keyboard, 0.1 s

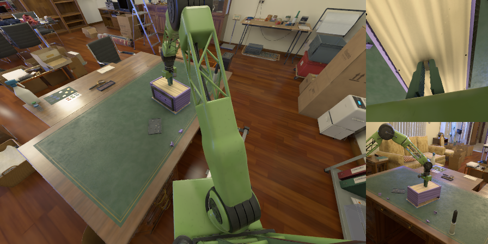R -104 583 886, -1 100 0, -67 -1 -74, 13. Base. Head -5 50. Camera 737, 0 77 64, 100 0 0

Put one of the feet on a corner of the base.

> r4 z10
